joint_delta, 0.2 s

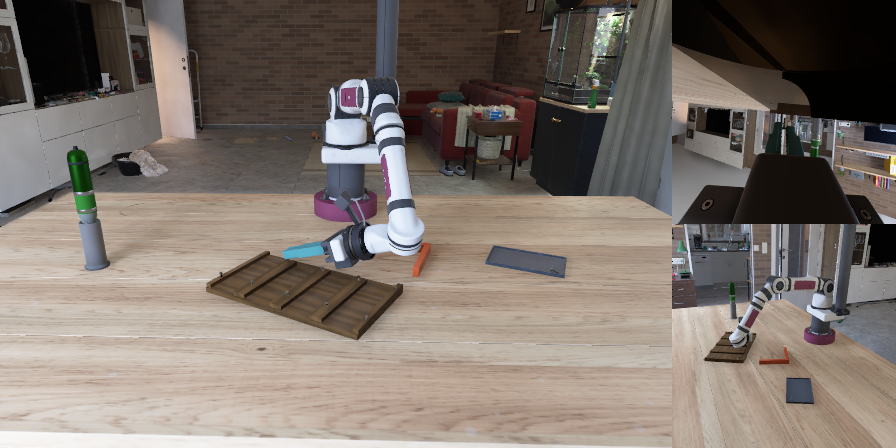R joints -13 77 67 -87 116 -66, 375 -100 40, -41 -85 -32, 90 -44 1, 6. Camera 1231 17 410, -94 -3 -34, -3 100 0

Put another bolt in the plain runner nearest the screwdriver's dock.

R500502499500500500497
